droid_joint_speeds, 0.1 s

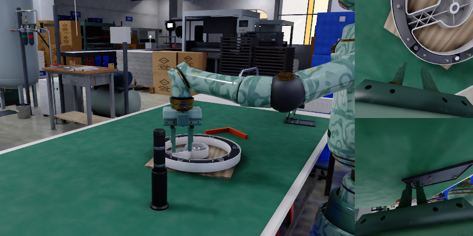R joints -33 56 38 85 145 -108 107, 267 -510 22, 17 69 -71, -97 24 0, 12. L joints 79 39 -62 64 108 -117 -9, 612 341 97, -1 1 -100, -93 -36 1, 38. Torso joints 259. Base. Camera 362 1194 417, 29 -92 -25, -95 -30 1

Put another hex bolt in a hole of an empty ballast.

[-0.01, 0.00, 0.00, -0.02, 0.01, -0.01, -0.01, 0.89, 0.00, 0.00, 0.00, 0.00, 0.00, 0.00, 0.00, 0.66, 0.000, 0.000, 0.000, 0.00]
